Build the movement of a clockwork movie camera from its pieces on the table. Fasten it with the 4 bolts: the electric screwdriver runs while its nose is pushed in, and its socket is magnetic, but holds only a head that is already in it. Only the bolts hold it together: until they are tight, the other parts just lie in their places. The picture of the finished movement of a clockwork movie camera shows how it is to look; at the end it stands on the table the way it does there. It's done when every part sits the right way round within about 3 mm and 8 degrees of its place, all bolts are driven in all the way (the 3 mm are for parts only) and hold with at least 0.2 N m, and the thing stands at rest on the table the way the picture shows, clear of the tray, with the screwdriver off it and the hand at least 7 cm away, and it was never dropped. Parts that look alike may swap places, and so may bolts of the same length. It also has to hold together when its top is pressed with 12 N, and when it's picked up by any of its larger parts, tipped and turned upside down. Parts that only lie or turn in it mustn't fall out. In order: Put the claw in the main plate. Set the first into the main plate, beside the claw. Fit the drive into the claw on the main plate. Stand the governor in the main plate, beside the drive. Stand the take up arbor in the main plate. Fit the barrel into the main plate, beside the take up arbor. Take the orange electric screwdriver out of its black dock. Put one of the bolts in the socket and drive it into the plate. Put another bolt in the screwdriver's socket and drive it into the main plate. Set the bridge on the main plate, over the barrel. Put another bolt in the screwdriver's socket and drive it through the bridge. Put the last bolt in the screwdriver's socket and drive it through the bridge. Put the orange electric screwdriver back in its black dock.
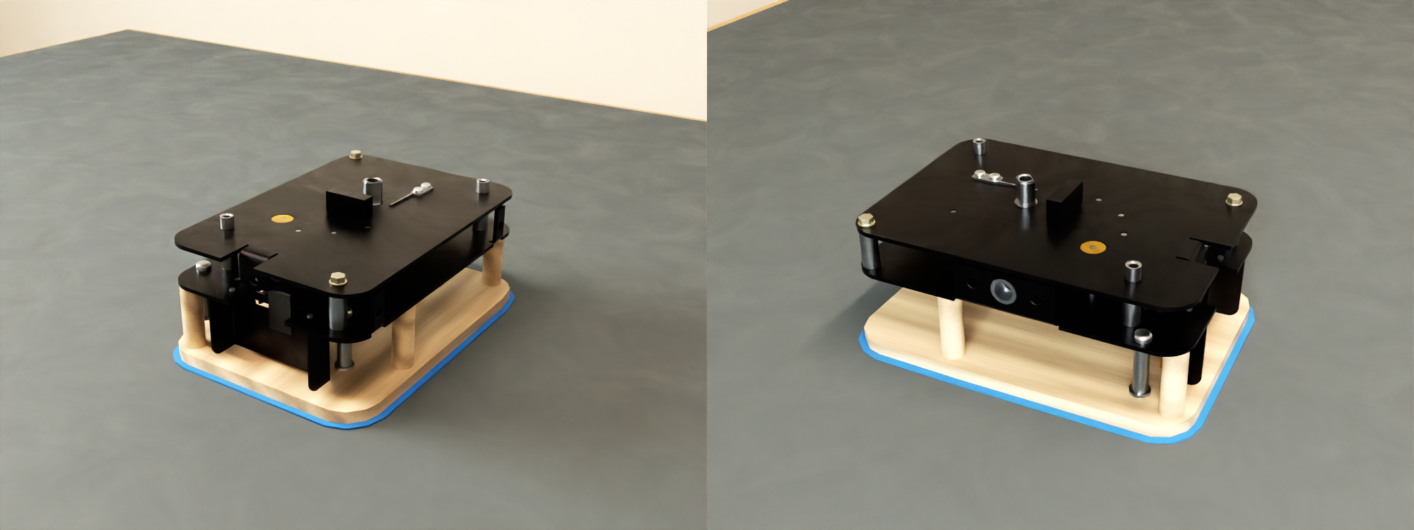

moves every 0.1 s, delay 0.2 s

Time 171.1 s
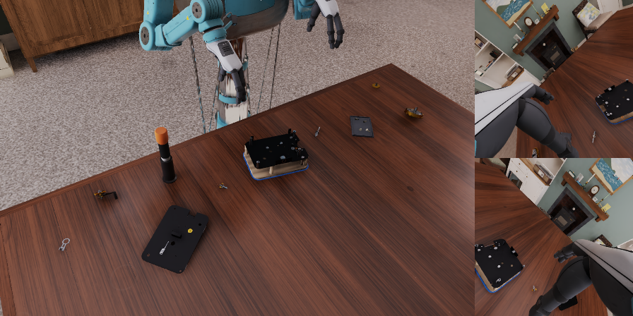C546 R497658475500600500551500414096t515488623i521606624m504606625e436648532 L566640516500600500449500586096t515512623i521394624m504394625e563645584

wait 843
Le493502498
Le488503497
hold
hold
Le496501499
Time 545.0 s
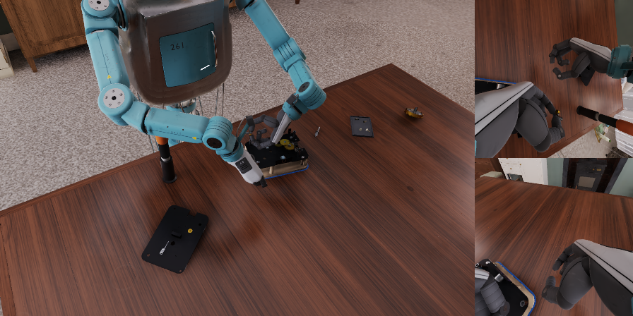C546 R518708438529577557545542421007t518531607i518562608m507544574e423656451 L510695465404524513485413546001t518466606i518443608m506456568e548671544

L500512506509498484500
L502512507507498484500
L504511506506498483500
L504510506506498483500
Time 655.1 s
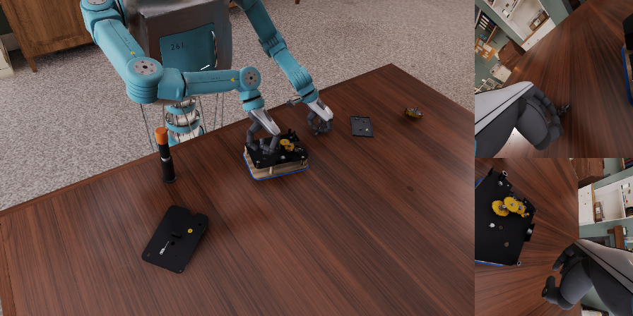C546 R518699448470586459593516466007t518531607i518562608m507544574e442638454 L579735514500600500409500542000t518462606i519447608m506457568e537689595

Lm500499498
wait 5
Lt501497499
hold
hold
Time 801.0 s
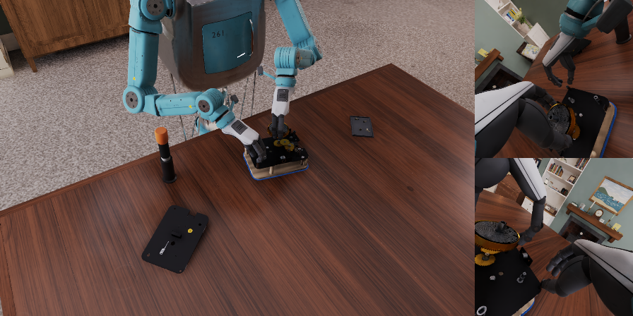C546 R516710456539592492563467430017t515531625i524562626m507563626e416691508 L531703478504600500513500599060t515493625i521417625m504417625e564680562

R487507487497502486500 L496510497
R490505490498501489500 L499506500
R494503494499501493500 L500502501
R497502497499500497500
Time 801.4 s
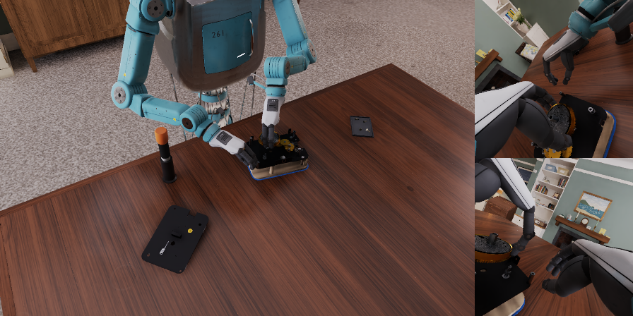C546 R510713450557581487553452430017t515531625i524562626m507563626e408690511 L527708475504600499513500599060t515493625i521417625m504417625e561681561

hold
hold
hold
hold
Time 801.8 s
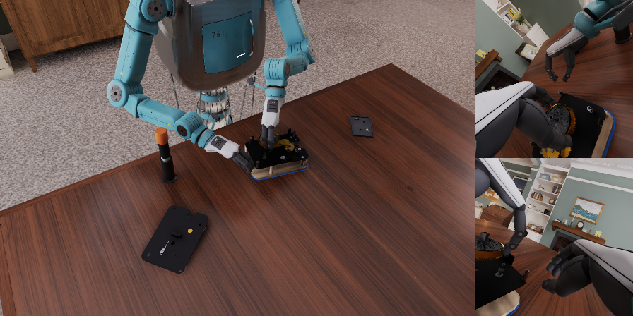C546 R509714449561578487551449431017t515531625i524562626m507563626e407689510 L527708475504600499513500599060t515493625i521417625m504417625e561681561

hold
hold
hold
hold
hold
hold
hold
Lt502474497
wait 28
L499502500
L499506500
L499509500
L500510500
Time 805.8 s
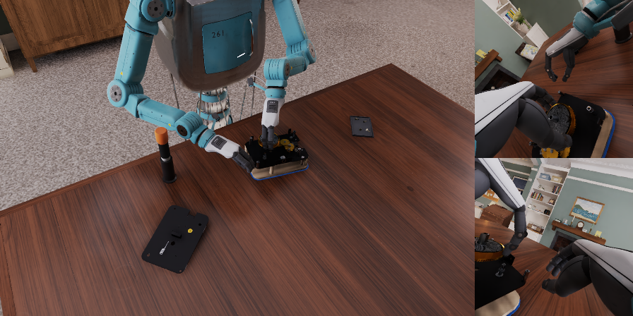C546 R509714449561578487551449431017t515531625i524562626m507563626e407689510 L527709475504600499513500599060t515493625i521417625m504417625e561682562

L501510500
L500509500
L500506500
hold
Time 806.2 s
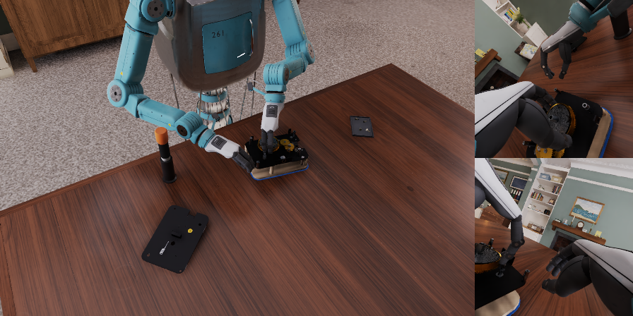C546 R509714449561578487551449431017t515531625i524562626m507563626e407689510 L527714475504600499513500599060t515493625i521417625m504417625e560683563

hold
hold
hold
hold
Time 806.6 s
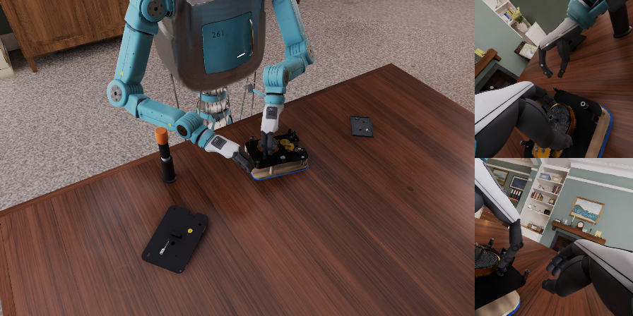C546 R509714449561578487551449431017t515531625i524562626m507563626e407689510 L527715475504600499513500599060t515493625i521417625m504417625e560683563

hold
hold
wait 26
L502500499500500501500
L504500498
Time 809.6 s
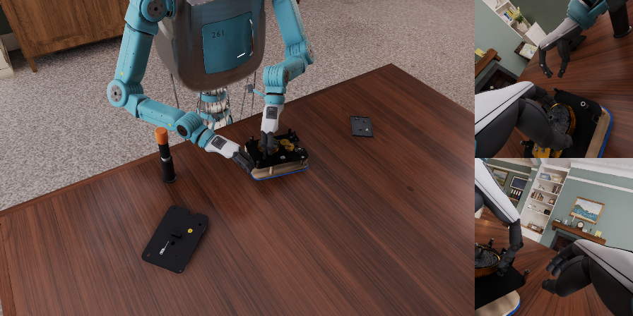C546 R509714449561578487551449431017t515531625i524562626m507563626e407689510 L527714475504600499513500599060t515493625i521417625m504417625e560683563

L505499497
L504499497
L503500498501499499500
L502500499
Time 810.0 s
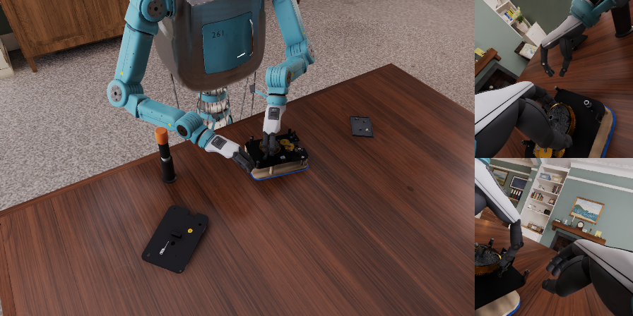C546 R509714449561578487551449431017t515531625i524562626m507563626e407689510 L529715474503600499513500599060t515493625i521417625m504417625e561682563

L500500499502500498500
hold
hold
hold
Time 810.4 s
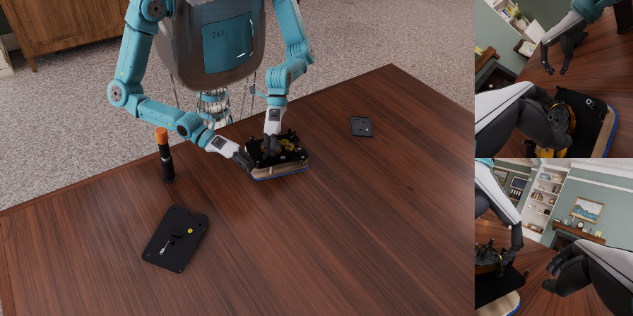C546 R509714449561578487551449431017t515531625i524562626m507563626e407689510 L529715474505600502513498599060t515493625i521417625m504417625e560682561

hold
L499500499
hold
hold
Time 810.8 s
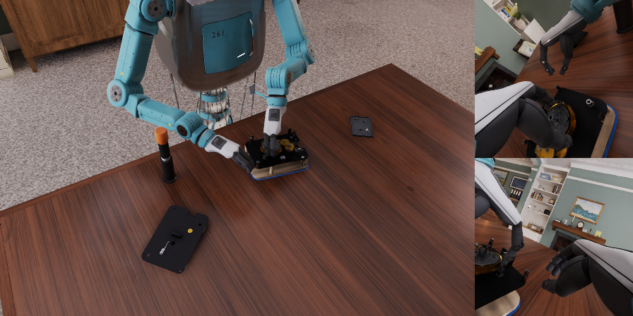C546 R509714449561578487551449431017t515531625i524562626m507563626e407689510 L529715474505600502513498599061t515493625i521417625m504417625e560682561

hold
hold
hold
hold
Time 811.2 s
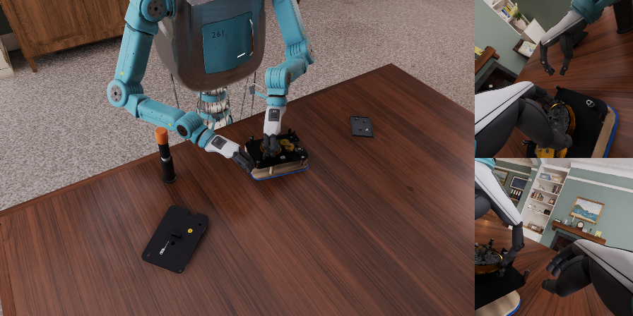C546 R509714449561578487551449431017t515531625i524562626m507563626e407689510 L529715474505600502513498599061t515493625i521417625m504417625e560682561

L500501499
hold
L499501500
hold
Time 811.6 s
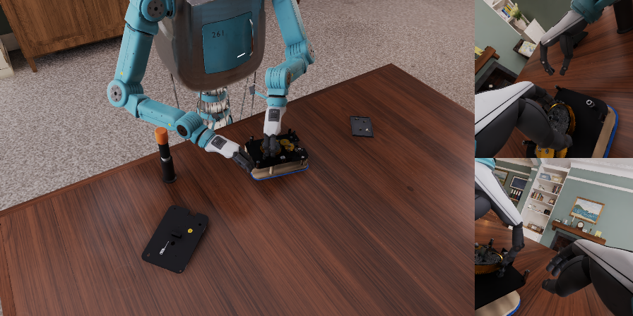C546 R509714449561578487551449431017t515531625i524562626m507563626e407689510 L529715474505600502513498599061t515493625i521417625m504417625e560682561

L500501500500500501500
L500501500499499501500
L500501501499500501500
L500501501499502501500
